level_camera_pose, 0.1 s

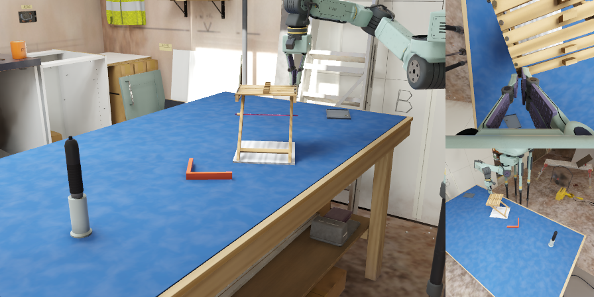R 241 303 1631, 1 100 3, -90 0 43, 5. Base. Camera 529, 0 32 95, 100 1 0
R560576658501600503410500543005 B500500500

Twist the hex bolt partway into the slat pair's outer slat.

R561576657502600502433500574000
